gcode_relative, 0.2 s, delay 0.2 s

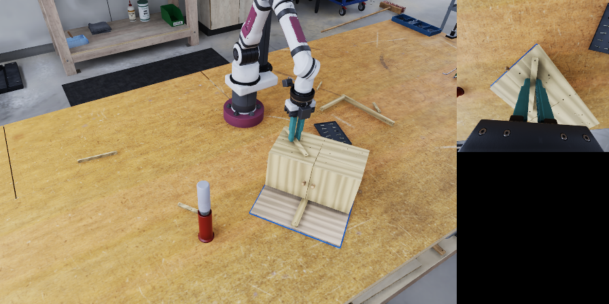R 376 -52 177, -1 0 -100, 21 98 0, 12. Camera 1007 -669 880, -64 38 -67, 50 86 1

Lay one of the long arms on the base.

G91 G1 X0.0 Y0.0 Z-1.2 A0.0 B0.0 C0.0 S0.3
